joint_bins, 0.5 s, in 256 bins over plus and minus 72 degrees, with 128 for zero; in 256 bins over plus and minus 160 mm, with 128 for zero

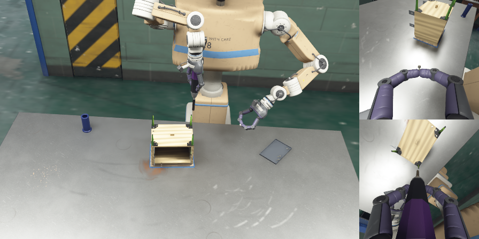R joints 127 12 -103 108 -71 34 -26, 321 -100 372, -4 3 -100, -82 -57 1, 26, tips 0 -25 145, 0 17 146. L joints 4 50 -38 121 -35 -18 138, 308 134 134, 36 -70 -61, -84 -53 11, 0, tips 0 7 129, 0 -6 130. Torso joints 581. Base. Camera 1726 -138 1416, -75 -1 -66, -4 100 3

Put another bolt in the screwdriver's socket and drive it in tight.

130 113 139 122 126 133 150 22 128 128 128 128 128 128 111 111 124 122 153 158 90 0 128 128 128 128 128 128 128 128 128 128
